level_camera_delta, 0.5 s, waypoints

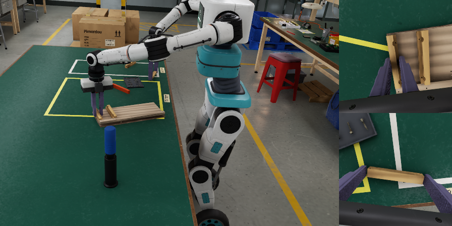R -49 707 1868, 0 100 -1, 20 1 98, 128. L -275 694 1297, 0 100 1, 90 -1 43, 18. Base. Camera 724, 3 46 89, 100 -7 0

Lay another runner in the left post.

R499504500501500500460 L501505499499500500482 B500500500
